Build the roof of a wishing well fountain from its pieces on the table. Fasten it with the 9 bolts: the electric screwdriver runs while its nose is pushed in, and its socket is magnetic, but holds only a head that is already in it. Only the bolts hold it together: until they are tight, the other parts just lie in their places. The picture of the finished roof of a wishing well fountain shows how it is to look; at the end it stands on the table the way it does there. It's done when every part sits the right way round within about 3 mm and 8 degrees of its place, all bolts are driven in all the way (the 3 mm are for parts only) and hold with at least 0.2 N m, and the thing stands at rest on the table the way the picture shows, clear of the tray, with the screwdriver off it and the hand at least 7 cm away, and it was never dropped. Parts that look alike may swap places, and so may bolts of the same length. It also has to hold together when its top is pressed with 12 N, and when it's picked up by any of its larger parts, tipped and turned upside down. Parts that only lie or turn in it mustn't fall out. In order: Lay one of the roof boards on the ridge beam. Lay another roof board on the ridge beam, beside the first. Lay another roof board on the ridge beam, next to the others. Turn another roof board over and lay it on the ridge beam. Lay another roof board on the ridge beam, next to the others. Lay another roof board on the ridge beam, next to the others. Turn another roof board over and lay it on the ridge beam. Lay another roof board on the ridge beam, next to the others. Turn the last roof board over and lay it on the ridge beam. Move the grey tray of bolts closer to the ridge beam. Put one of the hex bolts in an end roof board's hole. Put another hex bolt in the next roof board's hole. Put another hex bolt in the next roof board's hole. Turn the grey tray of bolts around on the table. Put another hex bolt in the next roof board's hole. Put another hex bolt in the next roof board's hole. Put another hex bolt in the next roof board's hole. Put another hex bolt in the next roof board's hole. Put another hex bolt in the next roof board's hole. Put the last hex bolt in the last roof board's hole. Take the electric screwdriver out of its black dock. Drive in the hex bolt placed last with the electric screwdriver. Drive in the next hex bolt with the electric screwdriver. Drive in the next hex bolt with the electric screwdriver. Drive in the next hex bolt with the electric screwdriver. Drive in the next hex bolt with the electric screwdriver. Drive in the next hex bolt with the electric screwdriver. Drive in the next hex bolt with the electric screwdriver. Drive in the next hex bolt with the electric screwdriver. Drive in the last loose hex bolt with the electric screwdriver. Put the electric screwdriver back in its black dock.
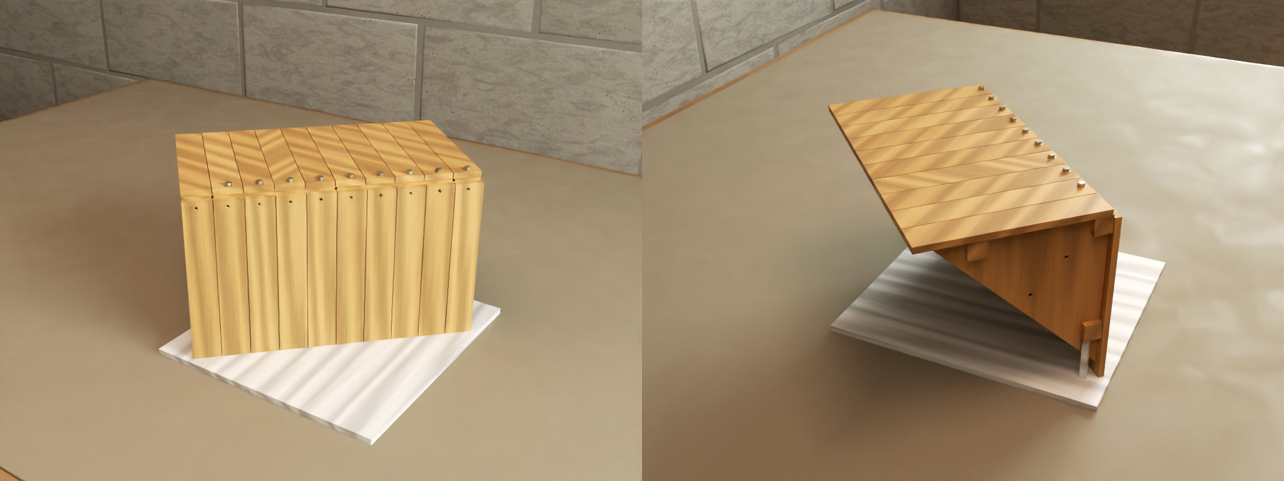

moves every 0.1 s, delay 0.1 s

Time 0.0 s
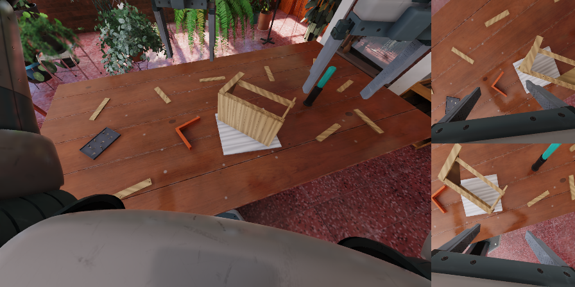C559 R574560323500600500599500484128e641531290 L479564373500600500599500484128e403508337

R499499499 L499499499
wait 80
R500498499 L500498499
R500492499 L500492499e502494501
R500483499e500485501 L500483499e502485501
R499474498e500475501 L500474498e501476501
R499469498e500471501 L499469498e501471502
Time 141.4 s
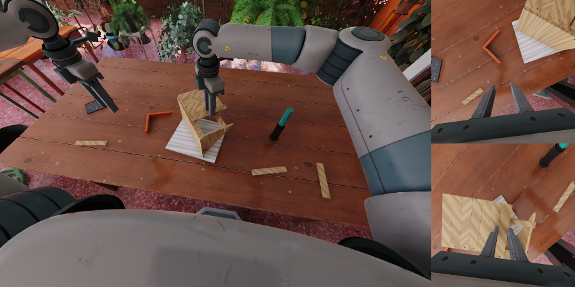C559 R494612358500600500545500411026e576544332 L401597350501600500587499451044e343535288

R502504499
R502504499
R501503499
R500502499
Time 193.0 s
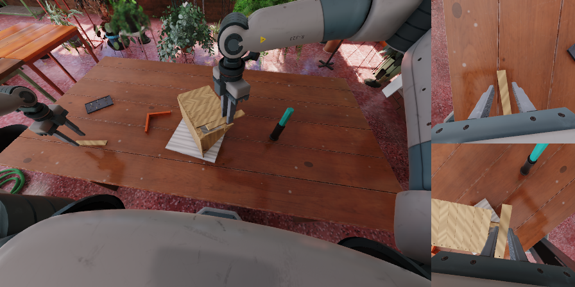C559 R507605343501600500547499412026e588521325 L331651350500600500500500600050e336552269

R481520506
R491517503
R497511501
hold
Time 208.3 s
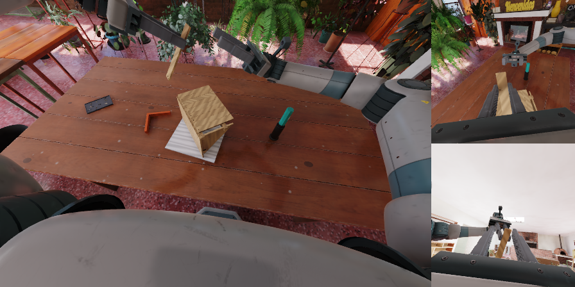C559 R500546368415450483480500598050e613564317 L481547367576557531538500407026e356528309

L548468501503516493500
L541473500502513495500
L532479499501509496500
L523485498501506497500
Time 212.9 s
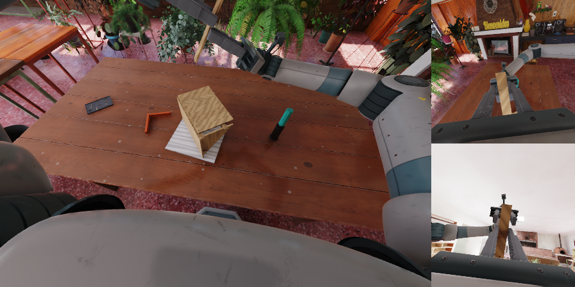C559 R494543367415451483480500598026e611562318 L498536368585549516519500402042e367527321

L501498499500500500508
L498496498
L494494497
L489492496e495497493
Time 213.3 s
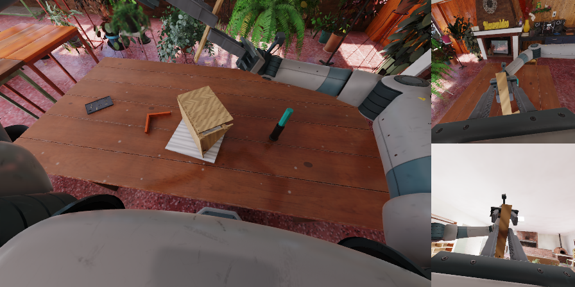C559 R494543367415451483480500598026e611562318 L498536368586549516519500402050e367527321

R501499498e499498501 L486492495
R505506496502500500500 L480495494500500501500
R510514493505499499500 L474501493500499503500
R512523488514497498500 L465512492499498506500
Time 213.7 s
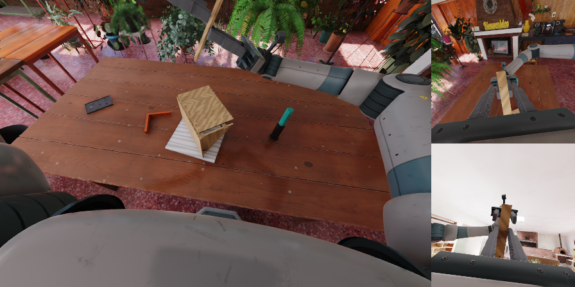C559 R495543366415451483480499598026e612562318 L492533366585550516519500402050e363526316

R511527483525495497500 L456523491498497509500
R507529479534492496500 L448532489497496513500
R504530478539491496500 L444537488496495516500e479506474
R503529478540489497500 L442539488495494519500
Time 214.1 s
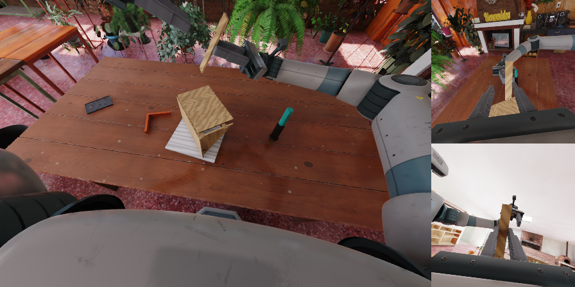C559 R498553361414462465474472592026e607561320 L477542364579559518522500403050e354529307

R504527479541488499500e469485516 L443540488494494520500
R505525480540486500500 L443541488493493522500
R505525482540485501500 L442542488492493523500
R504524483539484501500 L441542488491493524500e493500489
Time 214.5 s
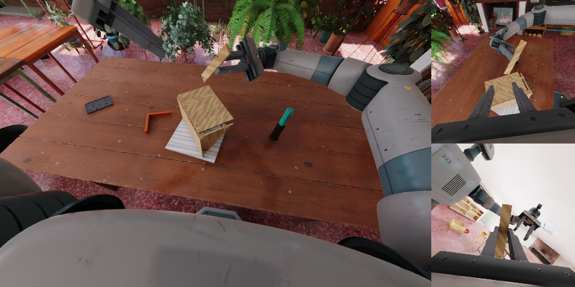C559 R499562355421487440462434565026e598556325 L457556361561577519530500405050e349531300

R504524484539484502500 L441542487491493524500
R504524485538482503500 L441541487491492524500
R505524485538481504500 L441541486490492523500
R505524487537480504500 L442541486490493522500
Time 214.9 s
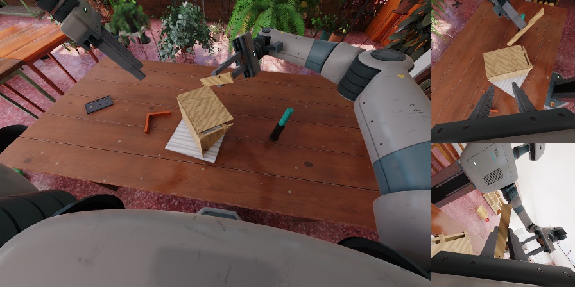C559 R500572349434517427455413520026e591550328 L436571357537592515538500408050e347533296

R505523488537479504500 L442541486490493521500
R505523489536477504500e486477503 L445540486491494519500
R505522490535476504500 L448537487492495517500
R505523491534476503500 L454533488493496513500
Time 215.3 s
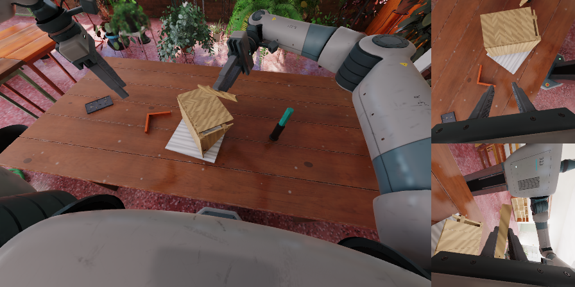C559 R502580346452547426461413470026e587543329 L417585353514599506545499411050e344537293

R504523491534475503500 L462528490495497510500
R505522492533474503500 L471522492496497508500
R504522493533473503500 L479516494
R505522494532473502500e501480497 L487509496
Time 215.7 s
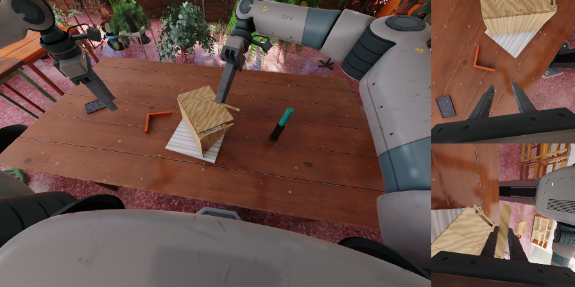C559 R503587343469570436476429434026e587538329 L405594350503600501548499413050e343539290

R504523494531472501500 L494504497499500502500e500498499
R504523494531471500500
R502524494531471499500 L501498499500500501500
R502524495529472499500
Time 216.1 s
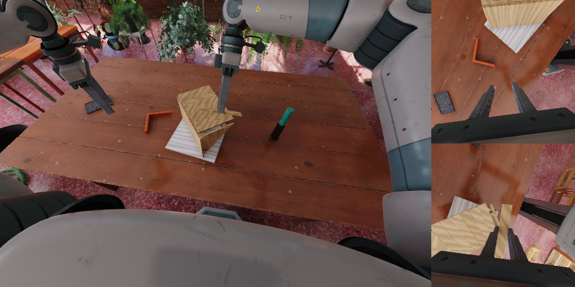C559 R504596341488592463508464407026e588529327 L401596350500600499549499413050e343539289

R501524495527474498500
R500524495524477498500
R500523495520480498500
R500521494513487498500
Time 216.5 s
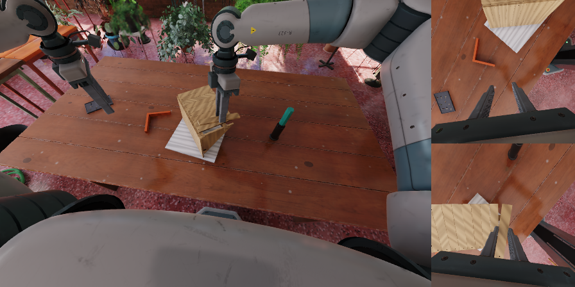C559 R504605340498600492536493407026e588526327 L401596350500600499549499413050e342539289

R500519495
R500513496
hold
L501499499
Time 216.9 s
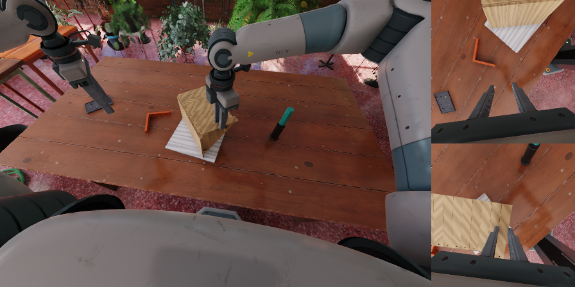C559 R504611339500600500544500410026e587528327 L401596350500600500549499413050e343539289

hold
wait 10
R501500499
R501502499501499500500
R501504499
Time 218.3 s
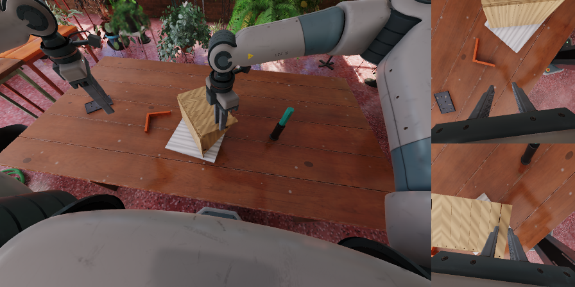C559 R504611339500600500544500410026e587528327 L401596350500600500549499413050e342539289

R501505499e499501501
R501504499
R501503499
R501502499
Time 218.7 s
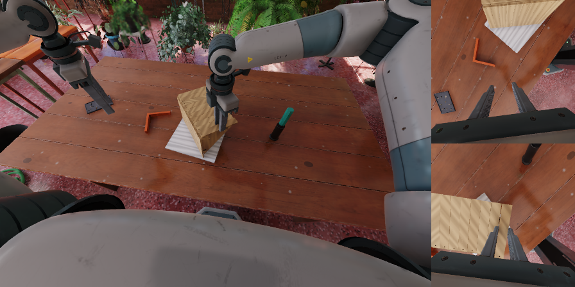C559 R504613339500600500544500410026e587529327 L401597350500600500549499413050e342539289

R500501500
R500501500
hold
R501500499
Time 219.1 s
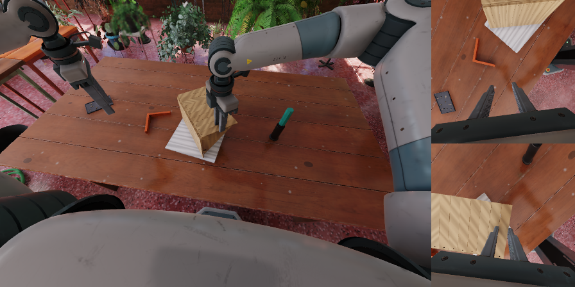C559 R504614339500600500544500410026e586529328 L401597350500600500549499413050e342539289

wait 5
R501499499500500500514
R501499499500500500504
hold
R501497499
R501496499500500500506
R501494499
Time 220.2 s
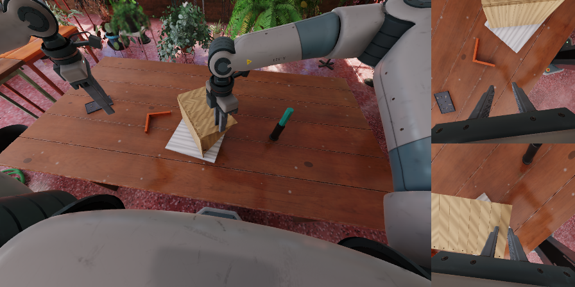C559 R504614339500600500544500410030e586529327 L401597350500600500549499413050e342539289

R501494499500500500513
R501495499
R501496499
hold
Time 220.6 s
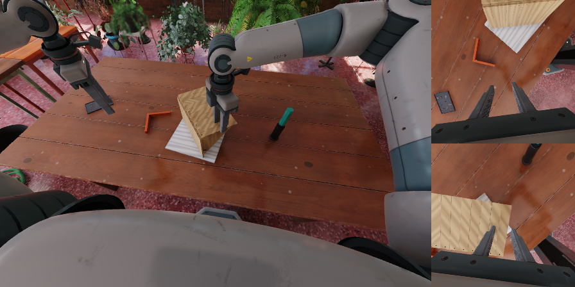C559 R504613339500600500544500410044e586528327 L401597350500600500549499413050e342539289

hold
hold
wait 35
R501498499 L501499499500500500540
R506493497 L495499503500500500540
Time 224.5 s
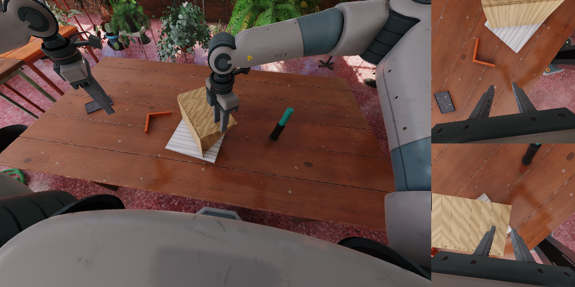C559 R504612339500600500544500410044e587528327 L401597350500600500549499413050e342539289

R513486496 L488500509500500500540
R527481493500502501500 L477500518500499500539
R542480490500505501500 L468501526
R555482488500509500500 L460502532
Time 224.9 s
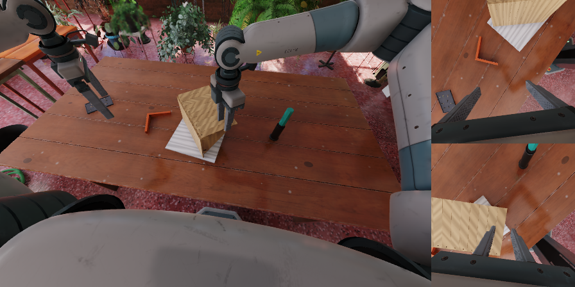C559 R512607338499600500542501409044e595525324 L395597355501600499550499413128e343540289

R562484486500511500500e556489473 L456503536501498501500
R564487485499513500500 L453503537
R564489485499515500500 L452504538501497501500
R565491485499516499500 L451504538
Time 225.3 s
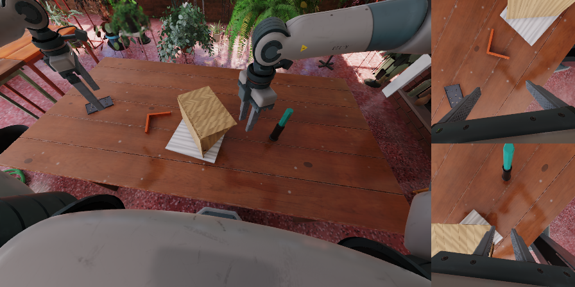C559 R532603333499600500529501404044e615523313 L379600368501600499552499414128e343540291

R565492485500517499500e554498458 L452504539501498501500
R566493485500518499500 L452504538501498501500
R566493485500519499500 L454504536501498501500
R567494485499519500500e549505448 L457503533502498501500
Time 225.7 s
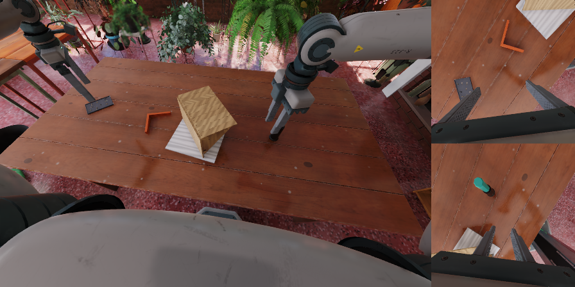C559 R555600328499600501508501400044e634523297 L362601382501600499554498416128e347540298

R567495485499519500500 L463502530
R567496484499519500500 L469501525
R567496483500519499500 L475500520501499502500
R567496484500519499500e535512442 L484500513
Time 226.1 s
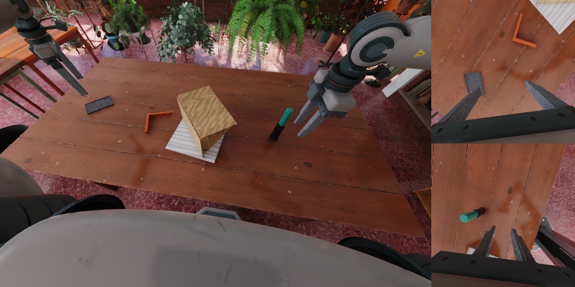C559 R577599323499600500485500401044e650526277 L351602391501600499555499416128e352539306

R567496484500518499500 L492500507
R567496484500517499500 L497499502
R566497484500516499500
R565497485500515499500
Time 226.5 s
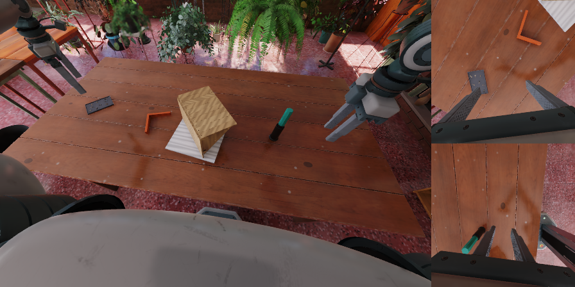C559 R600598318499600501465500406044e659532256 L348603393500600500555500417128e353539308

R562497486499513499500
R555498488499511499500
R548498489500509499500
R538498491500506499500
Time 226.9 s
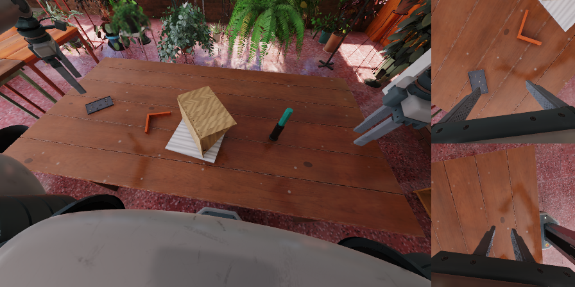C559 R619598313499600500452500412044e663538241 L348603394500600500555500417128e353539308

R529498493500504499500
R519499495
hold
hold
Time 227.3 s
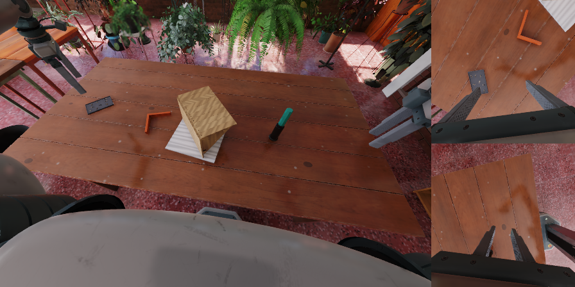C559 R627597311500600500449500414044e664540235 L348603394500600500555500417128e353539308

hold
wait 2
B501501500
B506508500
B514520500
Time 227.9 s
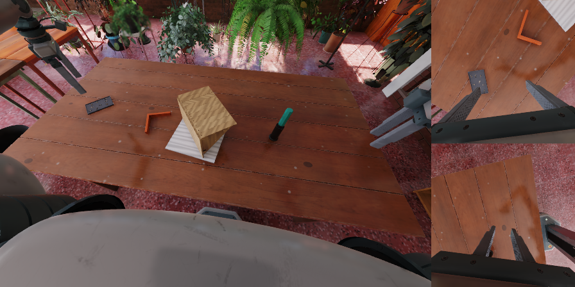C559 R627597312500600500449500414044e663540237 L348602394500600500555500417128e352539309

B522532500
R495498503 B528540500
B531545500
B531545500
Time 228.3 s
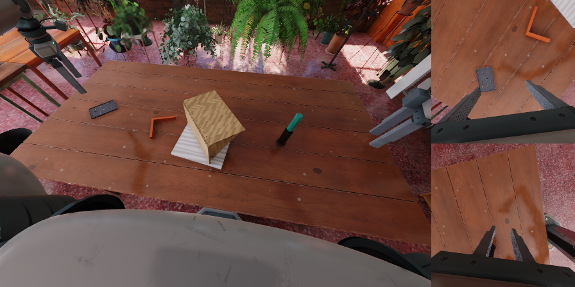C559 R627597312500600500449500414044e663540237 L348603394500600500555500417128e352539309

B528541500
B523532500
B514520500
B505508500
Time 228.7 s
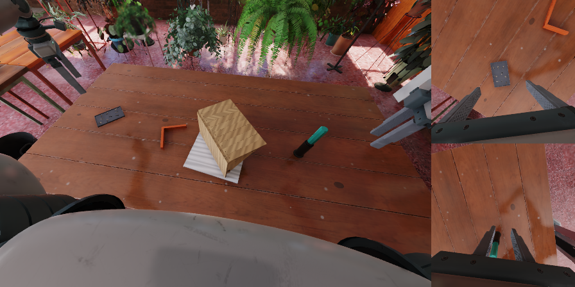C559 R628597311501600500449500414044e665540235 L349603393500600500555500417128e353539307

hold
hold
hold
hold
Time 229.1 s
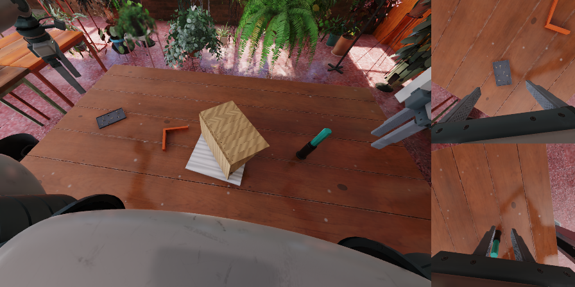C559 R627597311500600500449500414044e664540236 L348602394500600500555500417128e352539309

hold
hold
hold
hold
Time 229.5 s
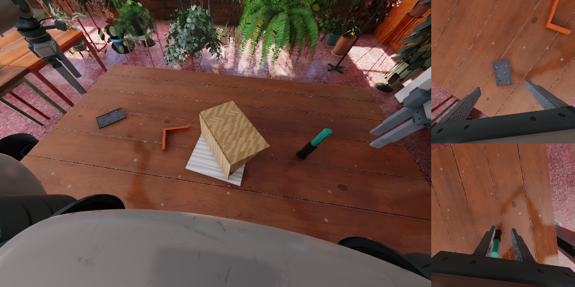C559 R627597311500600500449500414044e664540235 L348603394500600500555500417128e353539308

hold
hold
hold
hold
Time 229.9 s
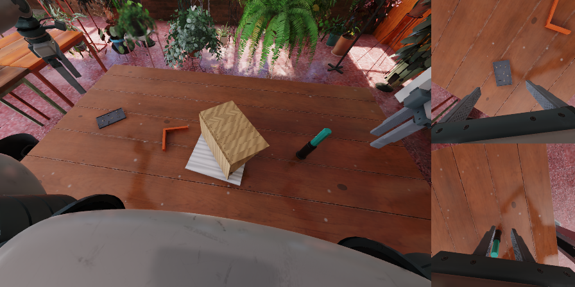C559 R627597311500600500449500414044e664540236 L348603394500600500555500417128e353539308

hold
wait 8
L500504499
L500514499
L499529500
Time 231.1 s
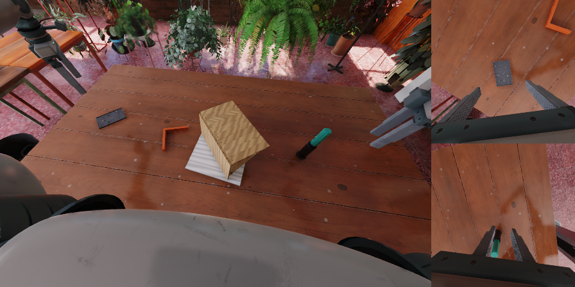C559 R627597311500600500449500414044e664540236 L348604394500600500555500417128e353539308

L499544500
L499555500
L499561499
L500563499501499500500e504521506
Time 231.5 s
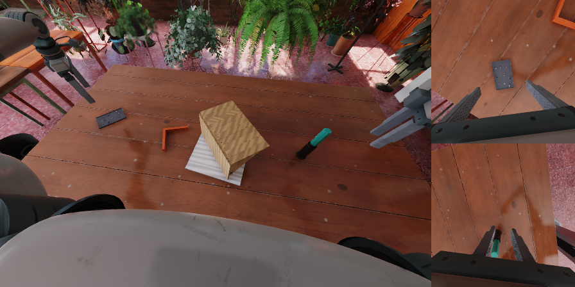C559 R627597311500600500449500414044e664540235 L348619394500600499555500417128e353544309

Re500500502 L500561499
L501557499e507520509
Re500503502 L501550498
L501540499
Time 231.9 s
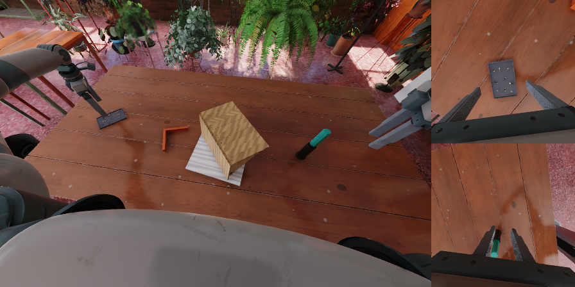C559 R627599311500600500449500414044e664540235 L348644394500600500556500417128e355555311

L500531499
L500520499
L500510499
hold
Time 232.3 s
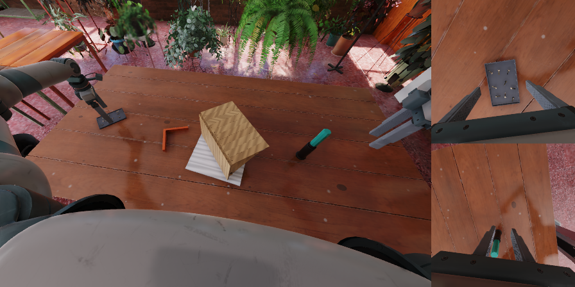C559 R627598311500600500449500414044e664540235 L348652394500600500556500417128e356558312

L501500499
hold
hold
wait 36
L500500499500500500490
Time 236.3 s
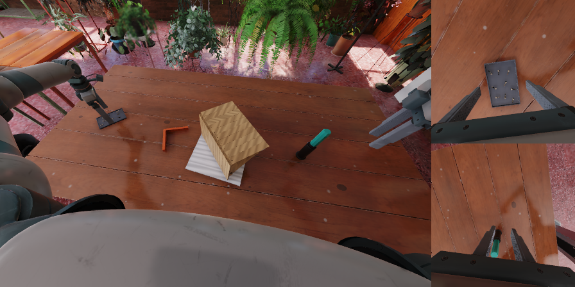C559 R627598311500600500449500414044e664540235 L348652394500600500556500417128e356559312

L500506499
L499515499e506505508
L499519499
L499518500
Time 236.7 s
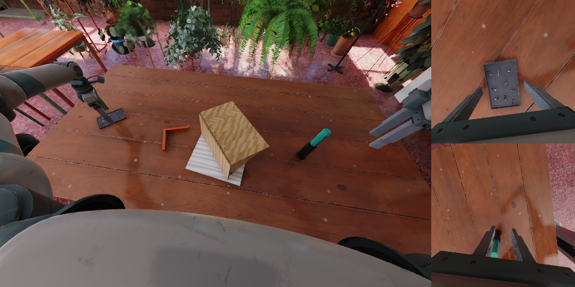C559 R627597311500600500449500414044e664540236 L348656394500600500556500417118e357559314

L499511499500501500500
L500506499
hold
L501499499500500500460
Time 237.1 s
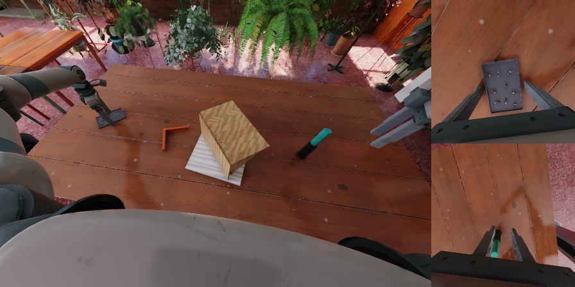C559 R627597311500600500449500414044e664540236 L348659394500600500555500417118e358561314

L501499499500500500460
L500499499500500500460
L500499499500500500490
L500499499500500500490
L500499499500500500490
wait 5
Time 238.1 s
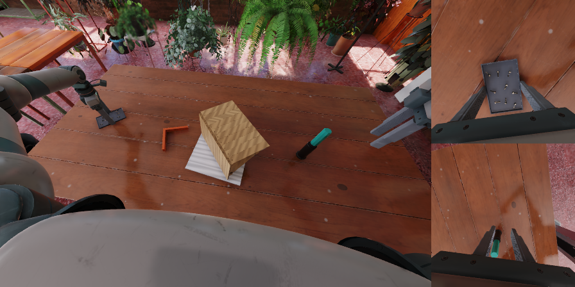C559 R627597311500600500449500414044e664540236 L348659394500600500555500417096e358561314

hold
hold
hold
hold
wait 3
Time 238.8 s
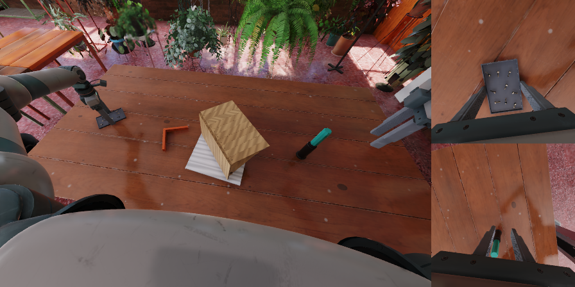C559 R627597312500600500449500414044e664540236 L348659394500600500555500417096e358561314

L502495500
L506486501
L515475502
L528463505
L541455505501501500500
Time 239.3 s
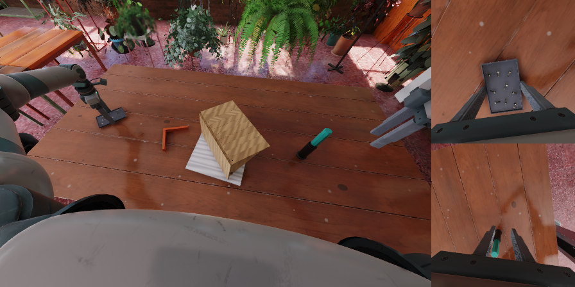C559 R627597311500600500449500414044e665540235 L351655394500600499555500417096e357558313

L551455507501502500500
L556459507e506482509
Re500497502 L559464508500503499500
L560467509500503499500e514485517
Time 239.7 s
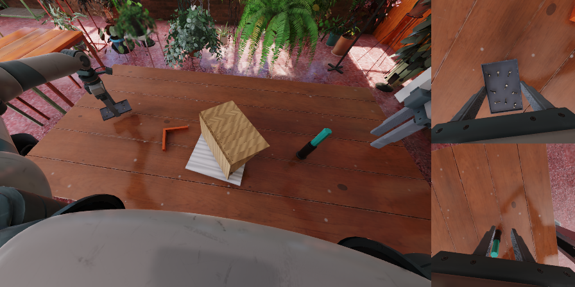C559 R627598311500600500449500414044e664540235 L367643397500600500554500416096e358553314

Re499502502 L561469509500503499500
L562468509500504500500e519486522
Re499505503 L563471509500504500500
L563471509500504500500e524485525
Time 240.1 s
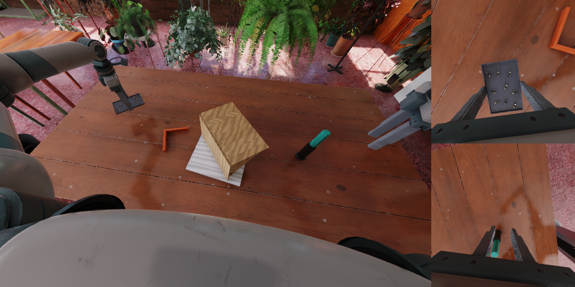C559 R627599311500600500449500414044e664541235 L388635400500600500550500414096e363550320

Re499502503 L563473508500504500500
L563471508501504500500e528485525
L562473507500504499500
L562472508500504499500e534485526
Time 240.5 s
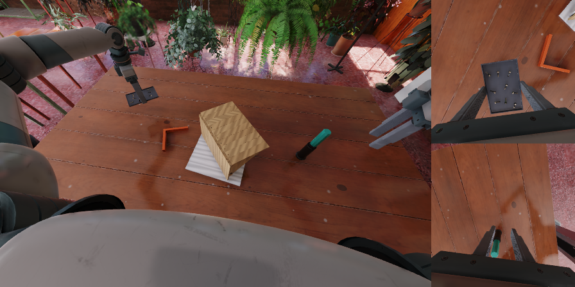C559 R627597311500600500449500414044e664540235 L410625403500600500546500411096e372544328

L562474508500504499500
L563475509501504500500
L564474510501504500500e543488527
L564475509
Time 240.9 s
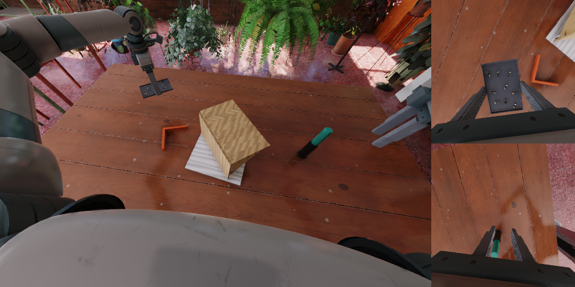C559 R627596311500600500449500414044e664539235 L431615406500600500542500409096e384539336

L564475508500503500500
L563476508500503499500e549489523
L562476508501503499500
L558477508501503500500
